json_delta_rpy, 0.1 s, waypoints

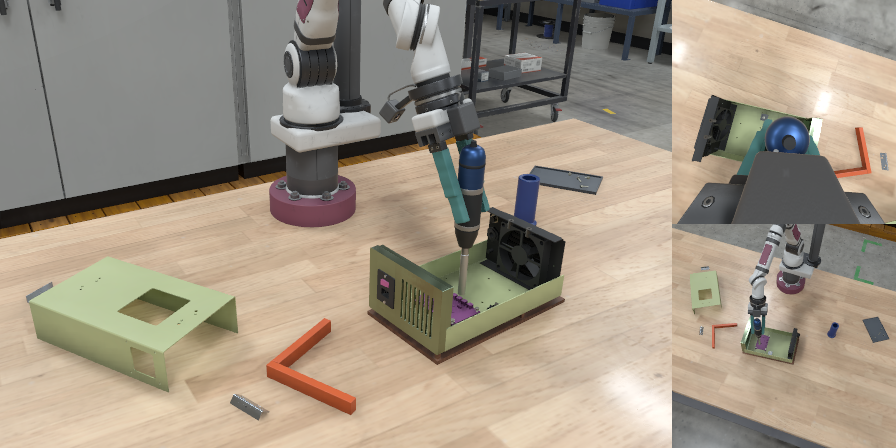R 479 -14 196, 40 12 -91, 25 -97 -2, 34. Camera 1120 -579 583, -78 44 -44, 49 87 0

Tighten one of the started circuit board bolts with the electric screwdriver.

{"arm": {"position": {"x": 8.3, "y": -13.9, "z": -12.0}, "rotation": {"roll": 0.0, "pitch": 0.1, "yaw": -3.7}, "grip": 0.01}}
